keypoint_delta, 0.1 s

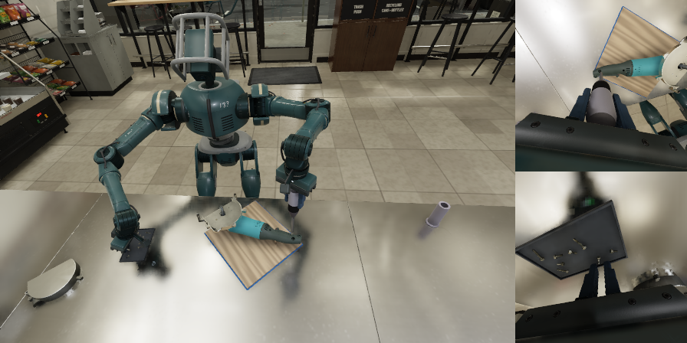R -563 832 518, -42 91 6, -16 -1 -99, 12. L 82 590 515, 0 100 0, -77 0 64, 38. Base. Camera 1618, -4 67 74, 100 6 0

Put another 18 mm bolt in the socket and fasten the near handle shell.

R500500500 L505518499529499477472499525 B500500500
